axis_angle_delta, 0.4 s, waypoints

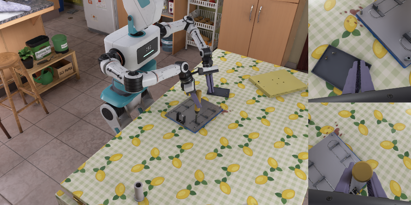R 505 -22 158, 36 21 -91, 50 -87 0, 31. L 434 313 21, 40 -30 -87, -61 -80 0, 6. Base. Camera 1045 -1211 1153, -46 65 -61, 82 57 -2

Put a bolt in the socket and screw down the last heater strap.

right position: 0.1 0.0 -0.5; rotation: -0.52 -0.81 -0.26 0.1; gripper: 0.0
left position: 0.4 0.9 0.5; rotation: 0.02 -0.05 1.00 0.4; gripper: 0.0
base: 0.0 0.0 0.0
